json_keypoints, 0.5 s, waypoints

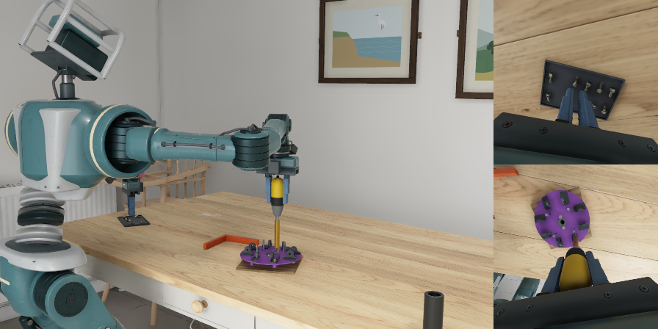R 458 -363 208, 0 1 -100, 41 -91 0, 36. L 513 408 39, -3 -5 -100, 41 91 -6, 10. Base. Camera -783 -1405 543, 72 68 -14, 68 -73 0
{"right": {"points": [457.8, -363.6, 328.0, 446.8, -337.5, 208.2, 469.4, -388.3, 207.9]}, "left": {"points": [517.5, 414.3, 159.1, 519.4, 421.3, 38.4, 507.3, 394.1, 40.3]}, "base": [0.0, 0.0, 0.000]}

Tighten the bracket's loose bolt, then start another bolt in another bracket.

{"right": {"points": [457.2, -361.5, 315.1, 453.6, -351.8, 195.1, 461.7, -370.1, 195.0]}, "left": {"points": [514.9, 424.5, 157.6, 522.1, 437.1, 37.5, 507.8, 410.9, 37.6]}, "base": [0.0, -0.1, 0.000]}
